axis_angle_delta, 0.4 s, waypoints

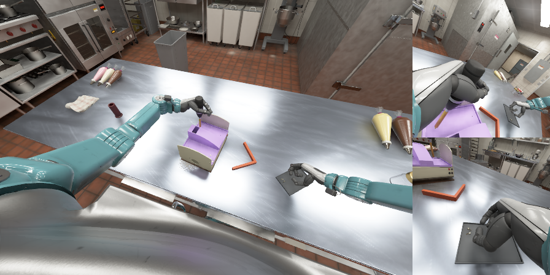R 447 -284 34, -17 46 -87, 93 36 0, 2, tips 18 34 106, 18 60 108, 7 43 74. L 553 148 225, -27 -94 -22, -96 29 -5, 0, tips 15 -44 122, 21 -47 125, 5 -40 122. Base. Head 18 54. Camera 115 22 665, 55 18 -81, 31 -95 0

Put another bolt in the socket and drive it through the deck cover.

right position: 0.0 0.0 0.0; gripper: 0.2; thumb: 0.0 0.0 -0.1; index: 0.0 0.0 0.0; middle: 0.0 0.0 0.0
left position: -0.1 -0.1 0.1; rotation: 0.97 -0.22 -0.01 0.4; thumb: 1.3 -3.1 -1.7; index: -0.4 3.4 -2.4; middle: 0.0 0.7 -0.4
base: 0.0 0.0 0.0
